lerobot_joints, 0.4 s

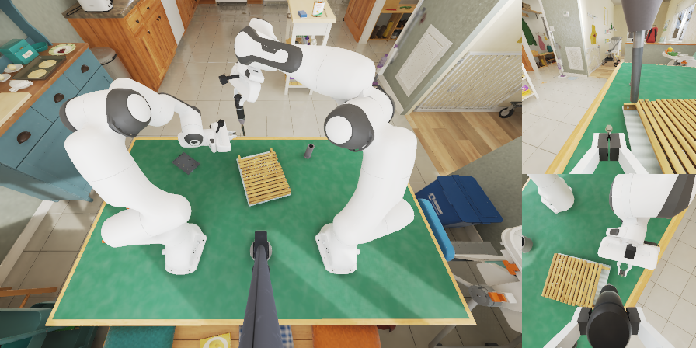R joints 18 30 22 74 18 80 -85, 586 99 1148, -31 37 -88, 86 50 -9, 36. L joints -22 29 26 130 98 65 22, 588 151 918, 26 -96 -13, -97 -26 0, 2. Head 0 60. Camera -93 0 1656, 50 0 -87, 0 -100 0
{"right_j1.pos": 17.6, "right_j2.pos": 29.8, "right_j3.pos": 22.1, "right_j4.pos": 73.6, "right_j5.pos": 17.8, "right_j6.pos": 80.5, "right_j7.pos": -84.8, "right_grip.pos": 46, "left_j1.pos": -21.6, "left_j2.pos": 28.7, "left_j3.pos": 26.4, "left_j4.pos": 129.6, "left_j5.pos": 98.1, "left_j6.pos": 64.8, "left_j7.pos": 21.8, "left_grip.pos": 2, "pan.pos": -0.1, "tilt.pos": 60.0}

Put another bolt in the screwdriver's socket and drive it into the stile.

{"right_j1.pos": 21.1, "right_j2.pos": 32.8, "right_j3.pos": 22.7, "right_j4.pos": 66.9, "right_j5.pos": 15.9, "right_j6.pos": 78.3, "right_j7.pos": -82.8, "right_grip.pos": 33, "left_j1.pos": -21.6, "left_j2.pos": 28.7, "left_j3.pos": 26.4, "left_j4.pos": 129.6, "left_j5.pos": 98.1, "left_j6.pos": 64.9, "left_j7.pos": 21.8, "left_grip.pos": 0, "pan.pos": -0.1, "tilt.pos": 60.1}
